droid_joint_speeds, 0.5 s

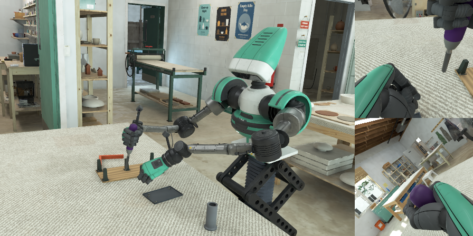R joints 49 23 -29 74 119 -46 6, 626 -23 265, -19 98 -4, 97 19 16, 0, tips 35 63 103, 20 35 71, 6 36 68, -9 33 63, -22 32 60. L joints 85 32 -96 90 41 -37 102, 611 -24 90, 7 -58 -81, -99 -12 0, 0, tips 21 -44 81, 17 -48 125, 6 -43 74, -10 -40 66, -22 -39 60. Torso joints 227. Base. Camera 1116 1149 686, -47 -85 -25, -88 47 5

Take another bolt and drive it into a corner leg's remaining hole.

[0.06, -0.06, 0.03, -0.07, 0.03, 0.32, 0.20, 1.00, 0.000, 0.000, 0.000, 0.000, 0.000, 0.000, 0.000, 0.000, 0.000, 0.000, 0.000, 0.000, 0.000, 0.000, 0.000, -0.11, -0.03, 0.10, 0.04, -0.27, -0.15, 0.31, 1.00, 0.000, 0.000, 0.000, 0.000, 0.000, 0.000, 0.000, 0.000, 0.000, 0.000, 0.000, 0.000, 0.000, 0.000, 0.000, -0.001, 0.000, 0.000, 0.000]
